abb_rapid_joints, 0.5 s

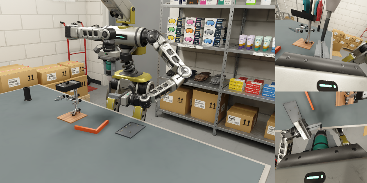R joints 96 -4 -89 82 -84 92 -94, 382 106 265, 1 0 -100, 0 -100 0, 34. L joints 20 51 -50 90 -25 57 -115, 382 114 134, 8 -100 0, -100 -8 0, 1. Torso joints 436. Base. Camera 1419 835 595, -83 -44 -33, -48 88 2
T_ROB_R: MoveAbsJ [96.5,-4.5,-88.8,81.7,-84.0,91.7,-93.6], vmax, fine, tool0;
T_ROB_R: g_MoveTo 34.0;
T_ROB_L: MoveAbsJ [19.8,51.1,-50.3,89.8,-25.1,57.1,-114.6], vmax, fine, tool0;
T_ROB_L: g_MoveTo 1.3;
Set_torso [436.0];
Set_base [0.0,0.0,0.0];

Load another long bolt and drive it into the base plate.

T_ROB_R: MoveAbsJ [96.6,-4.5,-88.8,81.8,-84.0,91.7,-93.5], vmax, fine, tool0;
T_ROB_R: g_MoveTo 0.0;
T_ROB_L: g_MoveTo 16.3;
